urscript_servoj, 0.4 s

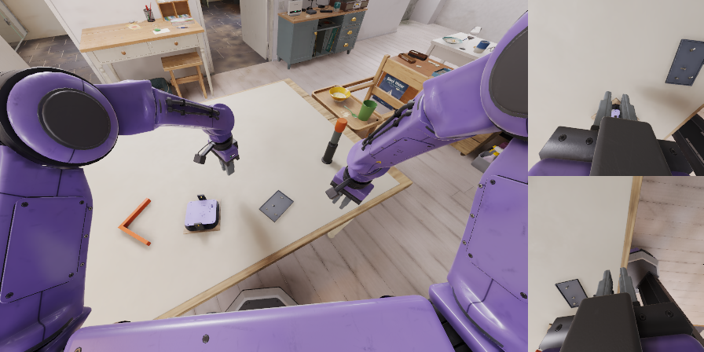R joints 153 -5 -6 127 24 -31 41, 400 -273 111, 1 0 -100, -78 -63 0, 16. L joints 131 -6 20 83 1 -58 -9, 553 87 124, 0 1 -100, -78 -62 -1, 18. Torso joints 705. Base. Camera 123 -7 652, 59 -5 -80, -8 -100 0
servoj([2.6721, -0.0858, -0.1111, 2.2239, 0.4173, -0.5391, 0.7149]) # right
rq_move(211) # right
servoj([2.2840, -0.1123, 0.3404, 1.4419, 0.0224, -1.0111, -0.1579]) # left
rq_move(206) # left
set_torso([0.705])
set_base([0.000, 0.000, 0.0000])

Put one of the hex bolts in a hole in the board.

servoj([2.6377, -0.1469, -0.0179, 2.1351, 0.4303, -0.5902, 0.7575]) # right
servoj([2.3493, -0.0285, 0.2707, 1.5720, 0.0009, -0.9373, -0.1701]) # left
set_base([0.000, 0.000, -0.0334])
